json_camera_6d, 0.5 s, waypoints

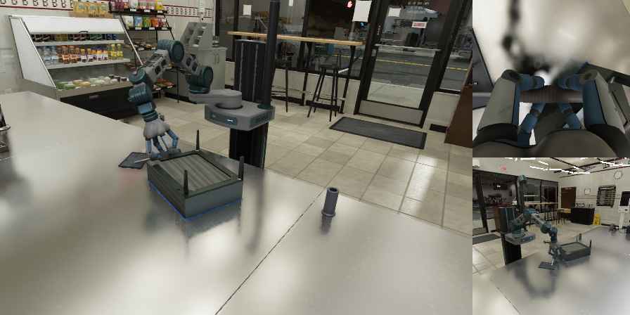R -292 -12 1294, 30 88 37, 59 13 -79, 41, tips 0 -30 155, 30 0 155, 0 30 155, -30 0 155. Base. Camera 1358, 5 -91 -41
{"arm": {"position": [-0.292, -0.012, 1.294], "rotation": [0.749, -0.452, 0.484, 0.593, 0.131, -0.795], "gripper": 0.041, "thumb": [0.000, -0.030, 0.155], "index": [0.030, 0.000, 0.155], "middle": [0.000, 0.030, 0.155], "ring": [-0.030, 0.000, 0.155]}, "base": [0.000, 0.000, 0.000]}

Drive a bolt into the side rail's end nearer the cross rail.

{"arm": {"position": [-0.302, -0.013, 1.296], "rotation": [0.748, -0.446, 0.492, 0.600, 0.137, -0.788], "gripper": 0.027, "thumb": [0.000, -0.012, 0.146], "index": [0.000, -0.003, 0.139], "middle": [-0.002, 0.000, 0.140], "ring": [0.002, -0.003, 0.137]}, "base": [0.000, 0.000, 0.000]}
